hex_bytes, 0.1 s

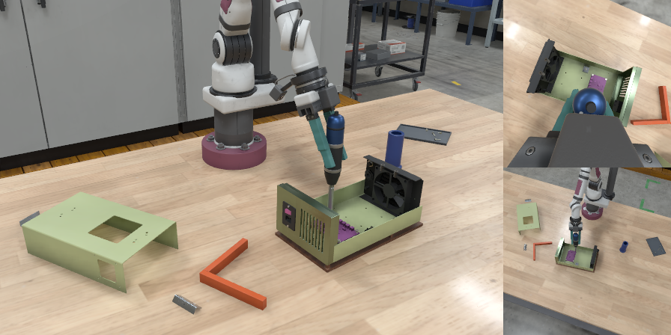R 160 427 914, 33 91 -27, -65 1 -76, 33. Camera 583, 0 44 90, 100 0 0

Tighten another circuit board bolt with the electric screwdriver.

800800800800800800FE8
